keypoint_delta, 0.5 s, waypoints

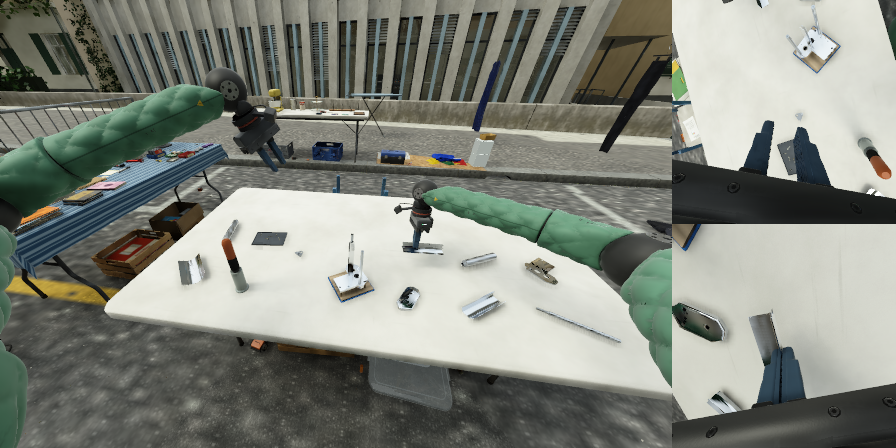R 311 559 681, -3 98 -20, 8 21 98, 0. L -171 224 641, 39 90 19, -57 40 -72, 24. Base. Camera 664, 0 56 83, 100 0 0

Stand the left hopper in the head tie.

R478408501454492496474498498 L510455505513495505528486482 B500500500
